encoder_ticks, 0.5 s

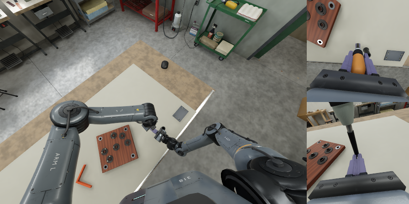R joints 22 24 -118 72 60 -13 -129, 315 -35 121, 76 53 -39, 57 -82 0, 3. L joints 79 1 -117 97 -64 -15 30, 325 -28 265, 1 0 -100, 41 -91 0, 31. Torso joints 674. Base. Camera 213 -17 1021, 35 -11 -93, -30 -95 0
2294,2320,703,2862,2730,1896,585,3,2943,2058,714,3156,1315,1878,2389,31,674,0,0,2048

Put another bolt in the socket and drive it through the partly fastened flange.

2295,2320,703,2864,2730,1896,584,0,2985,2041,663,3170,1371,1908,2117,0,674,0,0,2048
